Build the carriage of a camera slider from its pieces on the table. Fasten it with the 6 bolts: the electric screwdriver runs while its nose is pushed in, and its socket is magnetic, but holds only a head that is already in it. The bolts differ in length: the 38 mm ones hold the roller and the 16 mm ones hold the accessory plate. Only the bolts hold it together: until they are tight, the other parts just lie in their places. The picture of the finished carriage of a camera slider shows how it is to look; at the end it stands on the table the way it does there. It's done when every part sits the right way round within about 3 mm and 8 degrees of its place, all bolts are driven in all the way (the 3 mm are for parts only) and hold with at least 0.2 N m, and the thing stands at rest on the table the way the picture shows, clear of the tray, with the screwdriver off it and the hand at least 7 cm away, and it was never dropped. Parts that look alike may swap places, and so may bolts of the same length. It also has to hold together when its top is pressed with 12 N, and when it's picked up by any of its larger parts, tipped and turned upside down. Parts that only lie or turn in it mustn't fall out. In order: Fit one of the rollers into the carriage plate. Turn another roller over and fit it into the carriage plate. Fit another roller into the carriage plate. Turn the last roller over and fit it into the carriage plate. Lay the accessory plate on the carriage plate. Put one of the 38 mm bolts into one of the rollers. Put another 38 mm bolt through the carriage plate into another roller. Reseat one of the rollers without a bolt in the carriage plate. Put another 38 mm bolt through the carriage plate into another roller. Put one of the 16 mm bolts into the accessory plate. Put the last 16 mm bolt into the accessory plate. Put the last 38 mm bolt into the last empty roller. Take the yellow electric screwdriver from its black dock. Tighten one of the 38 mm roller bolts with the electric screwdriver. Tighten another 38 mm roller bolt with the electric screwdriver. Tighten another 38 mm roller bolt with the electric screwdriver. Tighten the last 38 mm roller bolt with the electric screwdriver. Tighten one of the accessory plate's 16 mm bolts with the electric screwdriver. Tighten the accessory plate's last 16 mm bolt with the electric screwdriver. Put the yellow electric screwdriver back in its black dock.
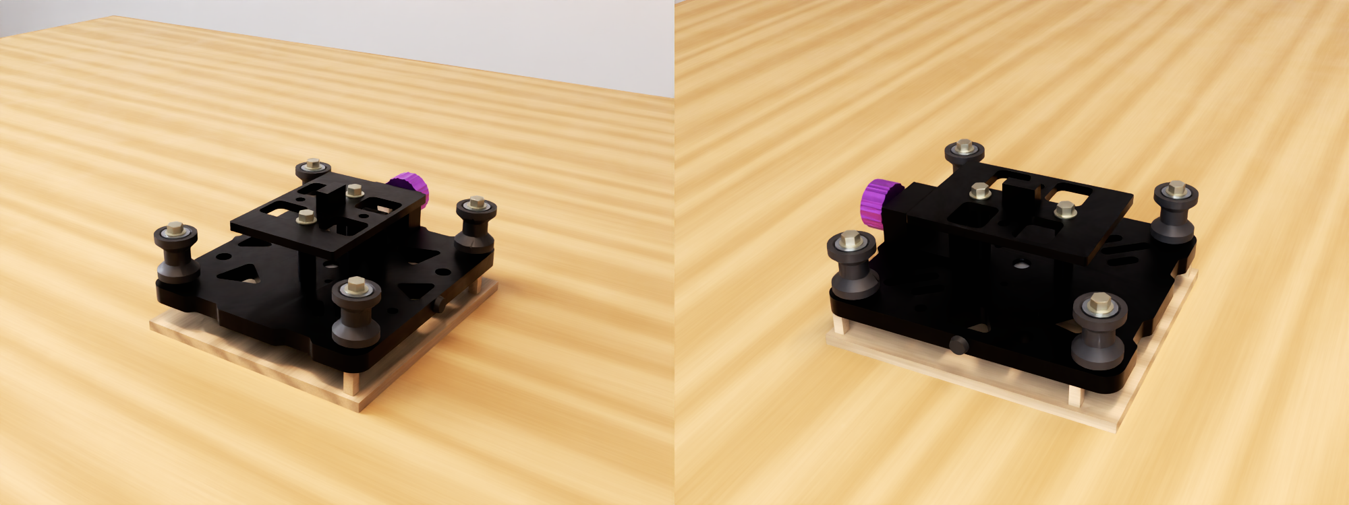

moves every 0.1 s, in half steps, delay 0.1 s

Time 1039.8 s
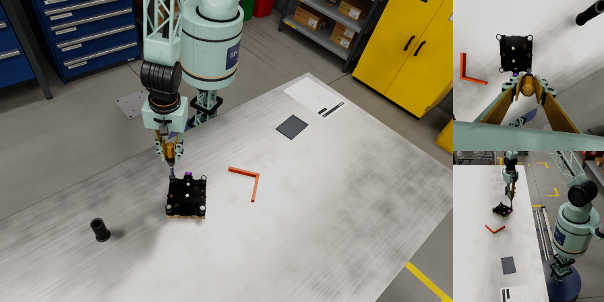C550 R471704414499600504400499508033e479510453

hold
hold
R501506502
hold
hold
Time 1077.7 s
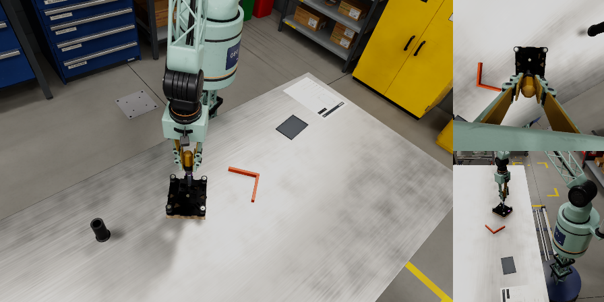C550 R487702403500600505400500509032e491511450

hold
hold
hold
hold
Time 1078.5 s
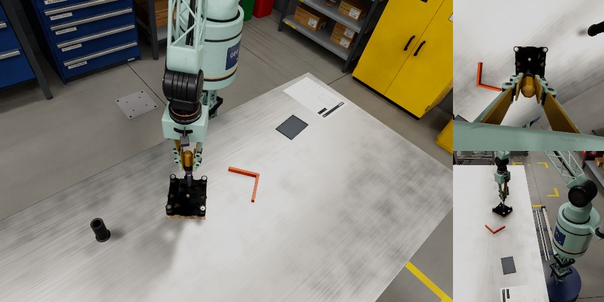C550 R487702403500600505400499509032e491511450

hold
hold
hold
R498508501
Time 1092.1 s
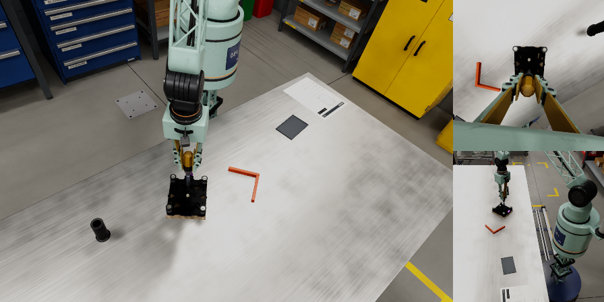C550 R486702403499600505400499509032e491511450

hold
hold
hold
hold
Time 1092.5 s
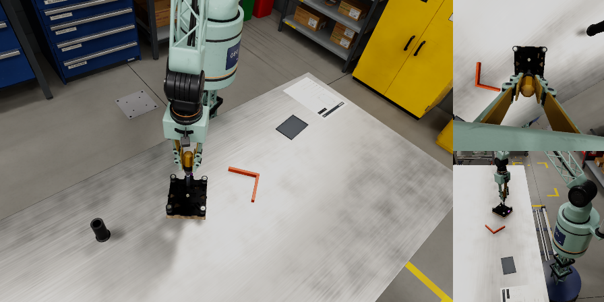C550 R487702403499600505400498509032e492511450

hold
hold
hold
hold
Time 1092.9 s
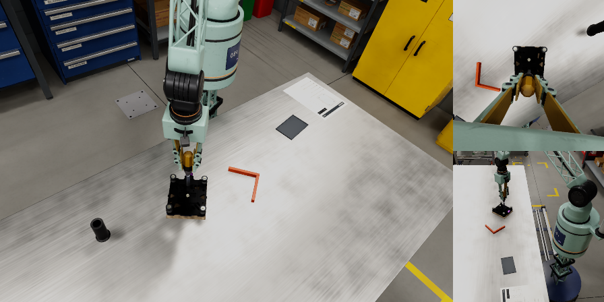C550 R487702403499600505400499509032e491511450

hold
hold
hold
hold
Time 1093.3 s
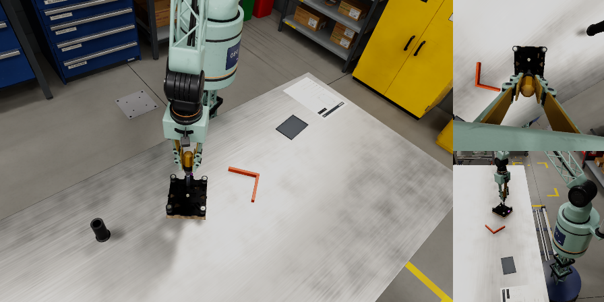C550 R487702403499600505400498509032e492511450

hold
hold
hold
hold
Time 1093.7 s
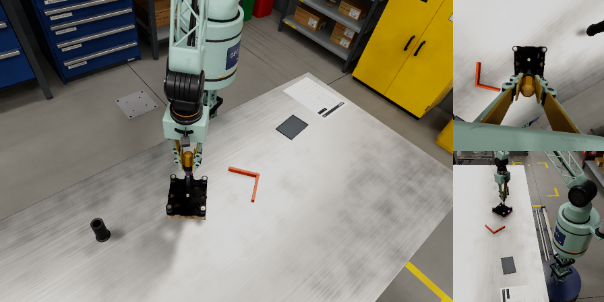C550 R487702403499600505400498509032e492511450

hold
hold
hold
hold
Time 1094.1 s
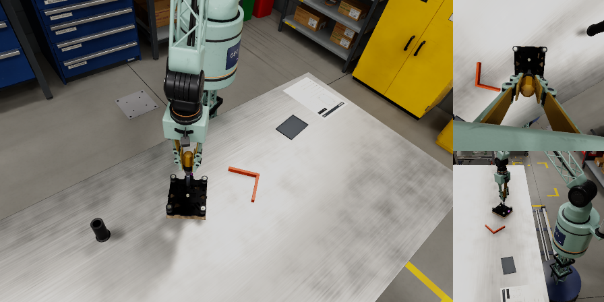C550 R487702403499600505400498509032e491511450

hold
hold
hold
hold
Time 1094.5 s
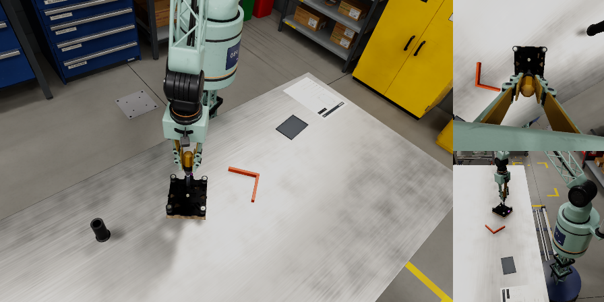C550 R487702403499600505400499509032e491511450

hold
hold
R500504500
hold
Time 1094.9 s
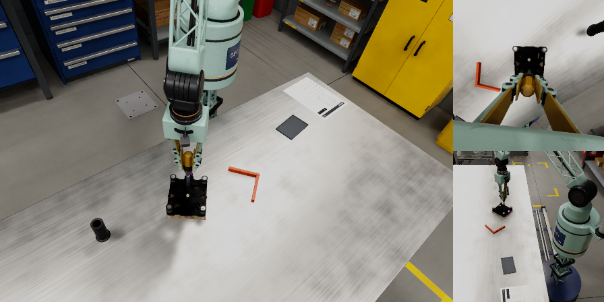C550 R487702403499600505400499509032e491511450

hold
hold
hold
hold
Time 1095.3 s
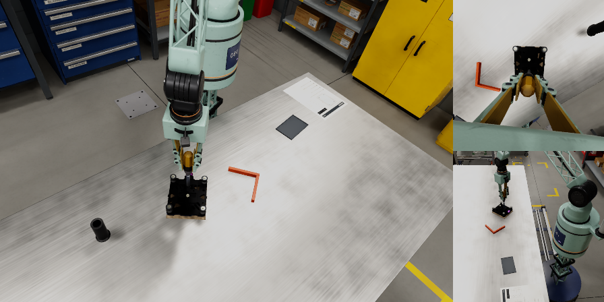C550 R486702403499600505400498509032e491511450

hold
hold
hold
hold
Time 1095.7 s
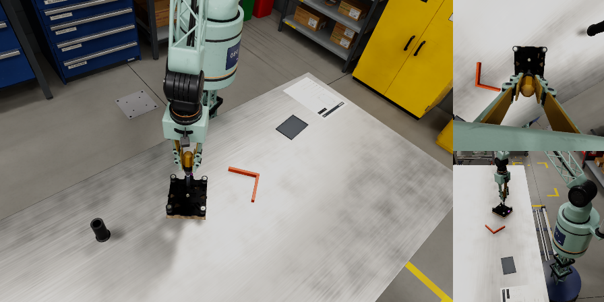C550 R487702403499600505400499509032e491511450

hold
hold
hold
hold
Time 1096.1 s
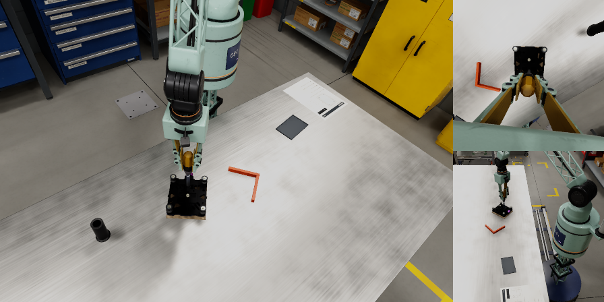C550 R487702403499600505400499509032e491511450

hold
hold
R501502502
hold
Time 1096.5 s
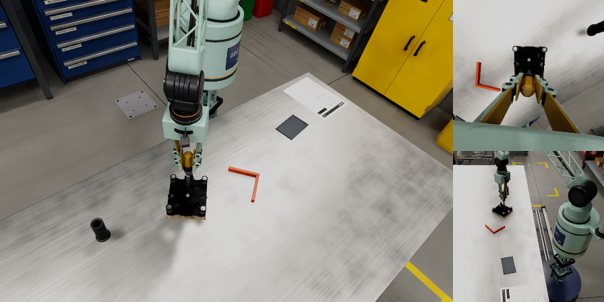C550 R487702403499600505400498509032e491512450

hold
hold
hold
hold
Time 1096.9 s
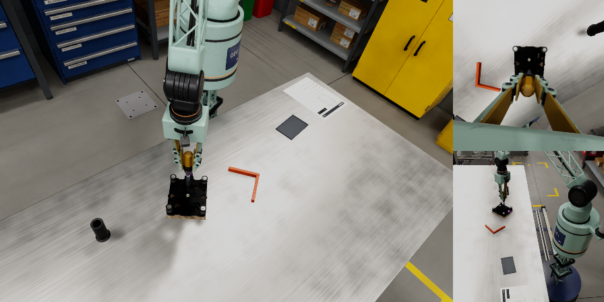C550 R487702403499600505400499509032e491511450

hold
hold
hold
hold
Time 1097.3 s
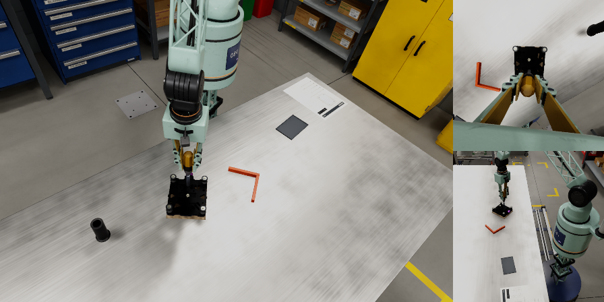C550 R487702403499600505400499509032e491511450

hold
hold
hold
hold
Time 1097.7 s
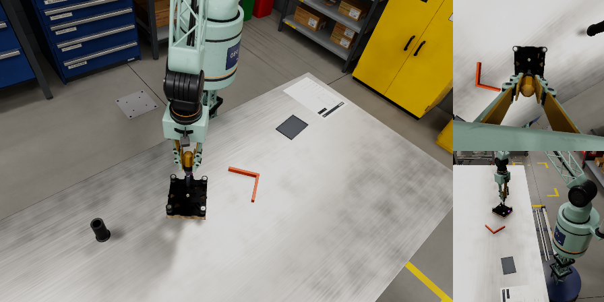C550 R487702403499600505400499509032e491511450

hold
hold
hold
hold
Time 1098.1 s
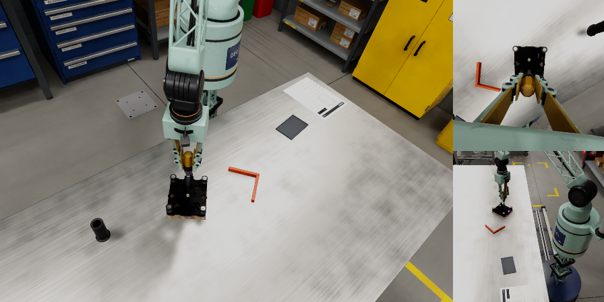C550 R487702403499600505400499509032e491511450

hold
hold
hold
hold
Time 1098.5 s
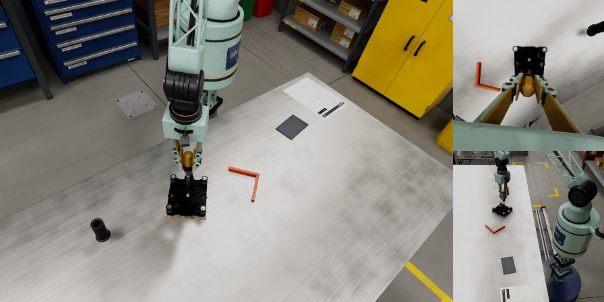C550 R487702403499600505400499509032e491511450

hold
hold
hold
hold
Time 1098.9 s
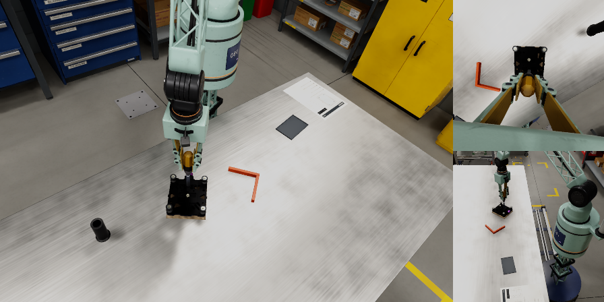C550 R487702403499600505400498509032e492511450

hold
hold
hold
hold
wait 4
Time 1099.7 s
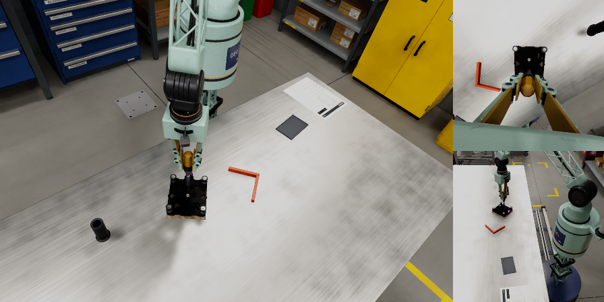C550 R487702403499600505400499509032e491511450

hold
hold
hold
hold
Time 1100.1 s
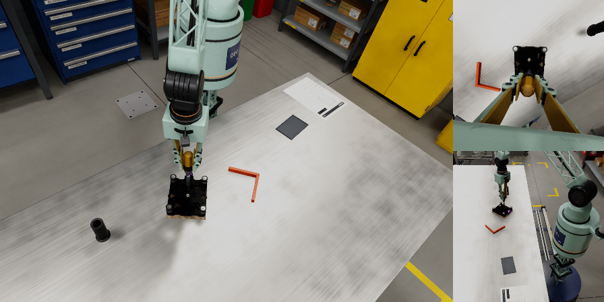C550 R487702403499600505400499509032e491511450

hold
hold
hold
hold
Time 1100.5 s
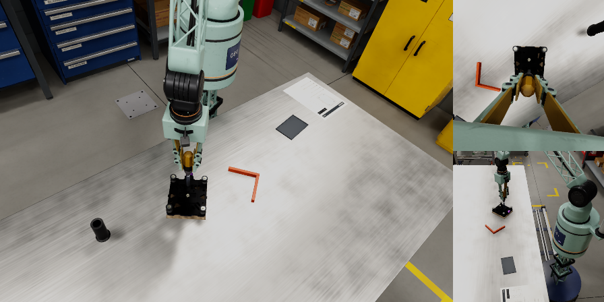C550 R487702403499600505400499509032e491511450

hold
hold
hold
hold
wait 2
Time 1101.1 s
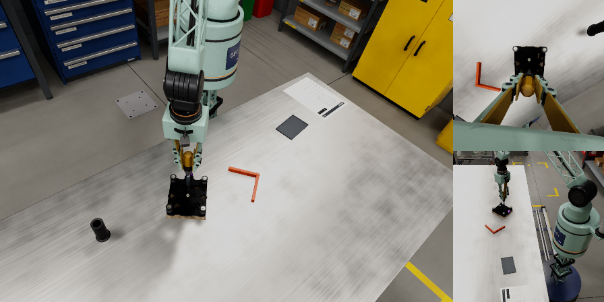C550 R487702403499600505400499509032e491511450

hold
hold
hold
hold
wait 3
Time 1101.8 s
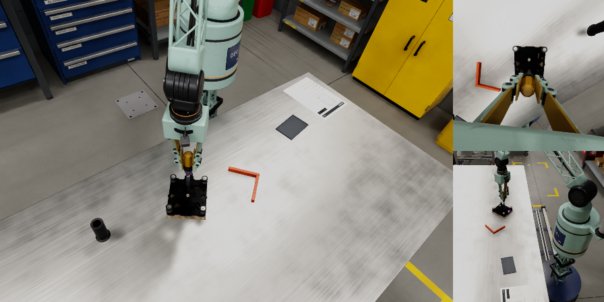C550 R487702403499600505400499509032e491511450

hold
hold
hold
hold
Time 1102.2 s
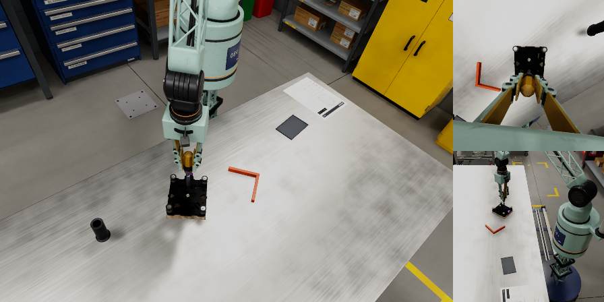C550 R487702403499600505400499509032e491511450

hold
hold
hold
hold
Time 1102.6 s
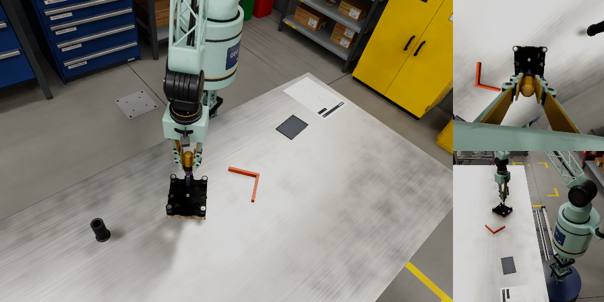C550 R487702403499600505400499509032e491511450

hold
hold
hold
hold
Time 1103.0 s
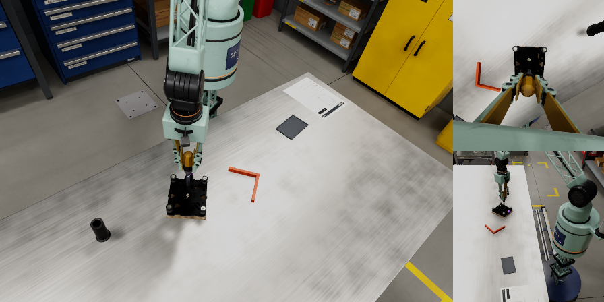C550 R487702403499600505400499509032e491511450

hold
hold
hold
hold
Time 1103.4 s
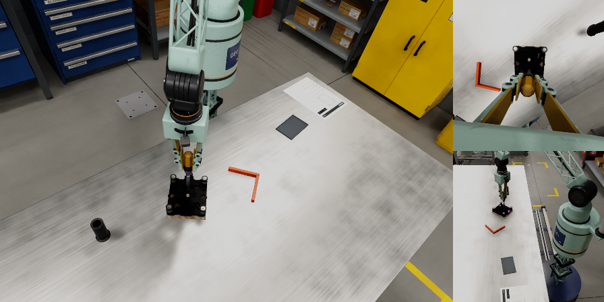C550 R487702403499600505400499509032e491511450

hold
hold
hold
hold
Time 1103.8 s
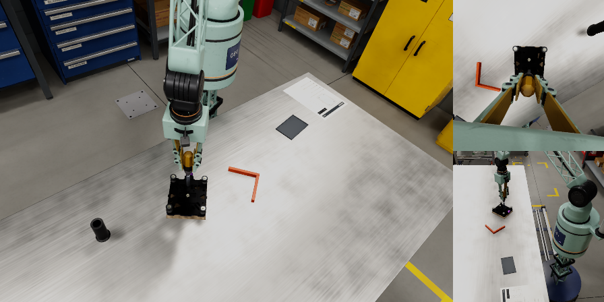C550 R487702403499600505400499509032e491511450

hold
hold
hold
hold
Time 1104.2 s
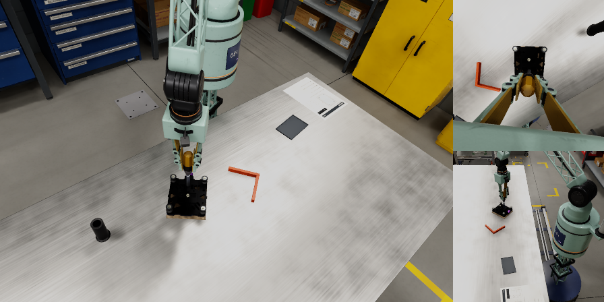C550 R487702403499600505400499509032e491511450

hold
hold
hold
hold
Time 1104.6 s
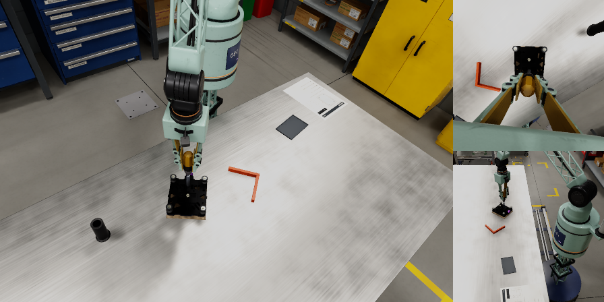C550 R487702403499600505400499509032e491511450

hold
hold
hold
hold
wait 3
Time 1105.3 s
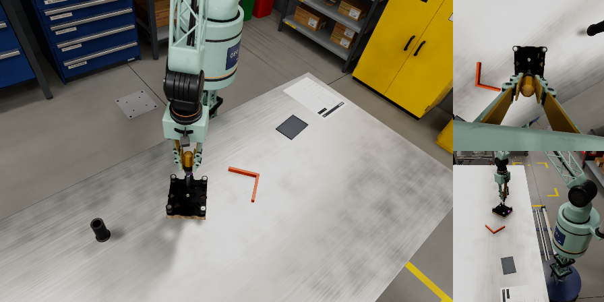C550 R487702403499600505400499509032e491511450

hold
hold
hold
hold
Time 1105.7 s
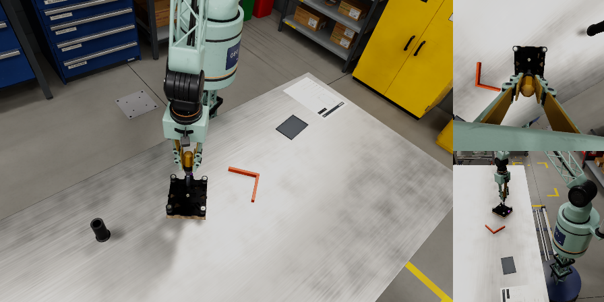C550 R487702403499600505400499509032e491511450

hold
hold
R500506500
R500504500
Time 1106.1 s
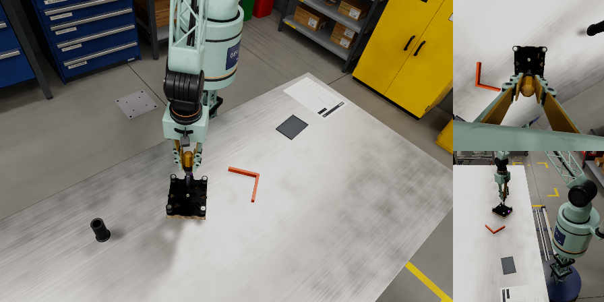C550 R487702403499600505400499509032e491511450

hold
hold
hold
hold
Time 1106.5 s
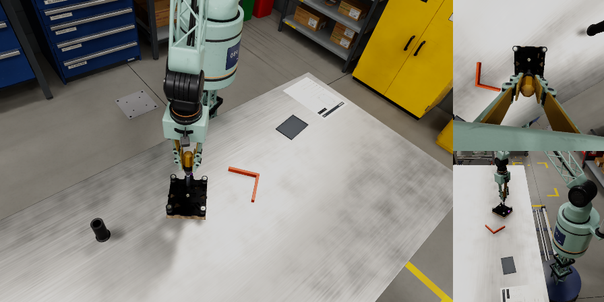C550 R487702403499600505400499509032e491511450

hold
hold
hold
hold
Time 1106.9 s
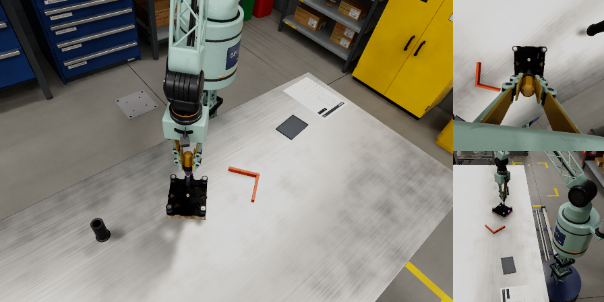C550 R486702403499600505400498509032e491511450

hold
hold
hold
hold
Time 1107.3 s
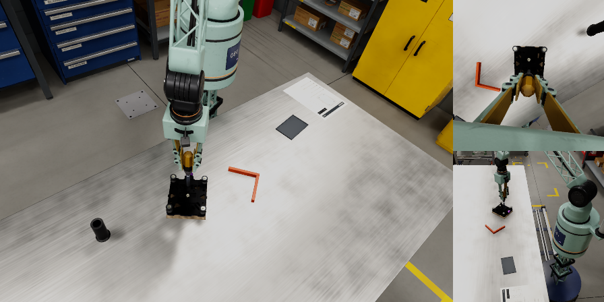C550 R487702403499600505400498509032e492511450

hold
hold
hold
hold
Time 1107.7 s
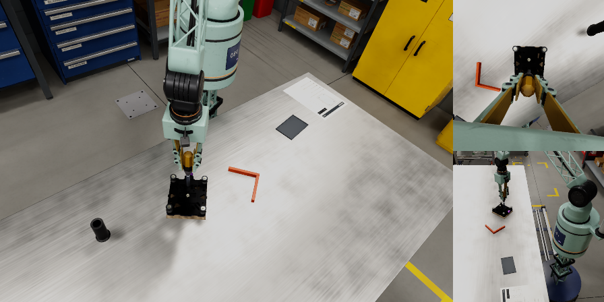C550 R487702403499600505400499509032e491511450

hold
hold
hold
hold
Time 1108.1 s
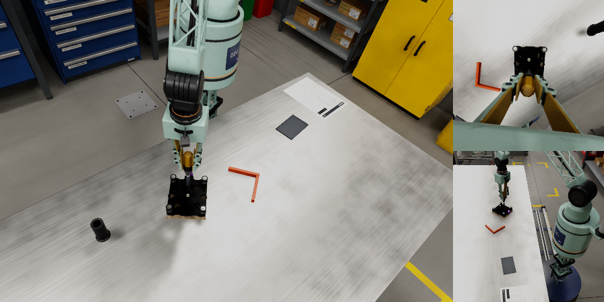C550 R487702403499600505400499509032e491511450

hold
hold
hold
hold
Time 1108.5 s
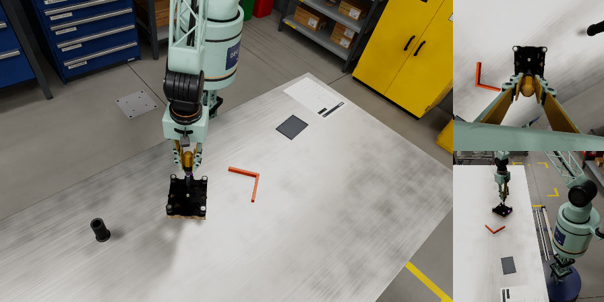C550 R487702403499600505400499509032e491511450

hold
hold
hold
hold
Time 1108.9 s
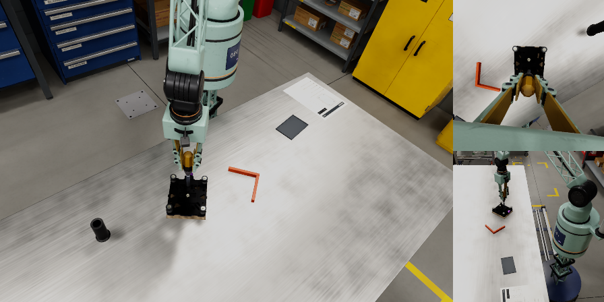C550 R487702403499600505400499509032e491511450

hold
hold
hold
hold
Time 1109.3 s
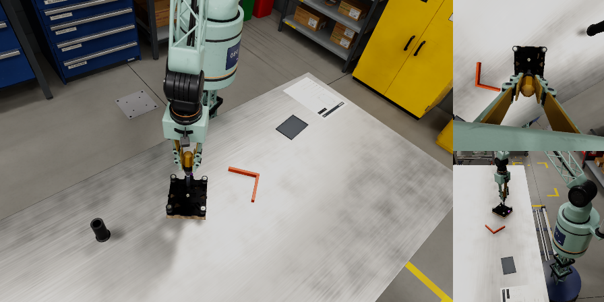C550 R487702403499600505400499509032e491511450

hold
hold
hold
hold
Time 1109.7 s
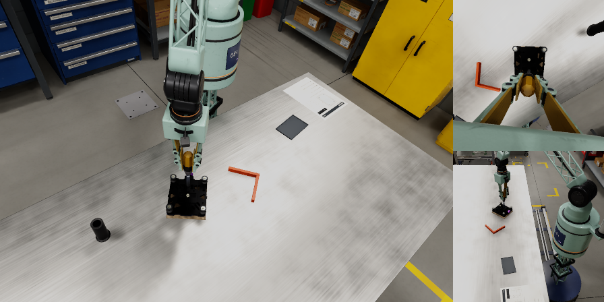C550 R487702403499600505400499509032e491511450

hold
hold
hold
hold
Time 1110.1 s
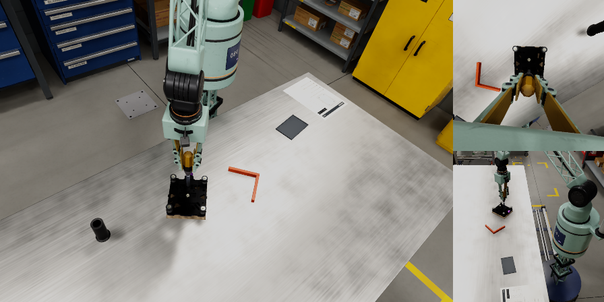C550 R486702403499600505400499509032e491511450

hold
hold
hold
hold
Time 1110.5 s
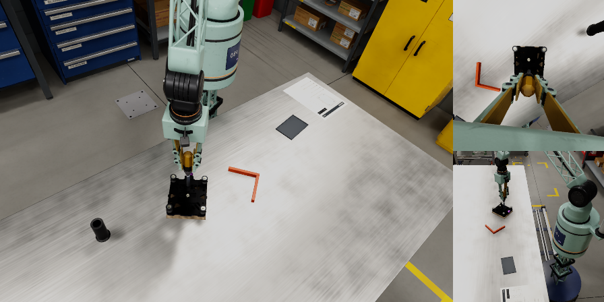C550 R486702403499600505400499509032e491511450

hold
hold
hold
hold
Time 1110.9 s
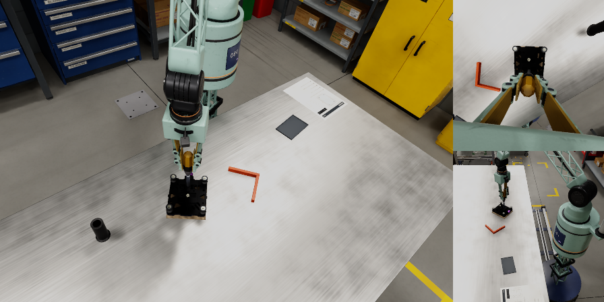C550 R487702403499600505400499509032e491511450

hold
hold
hold
hold
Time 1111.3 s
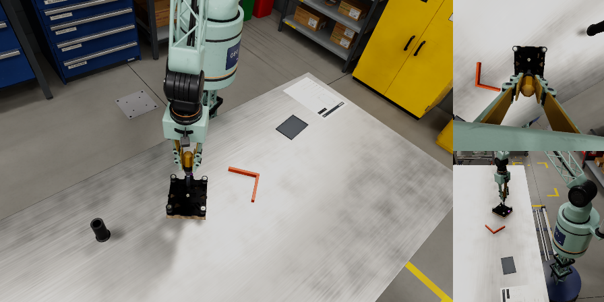C550 R487702403499600505400499509032e491511450

hold
hold
hold
hold
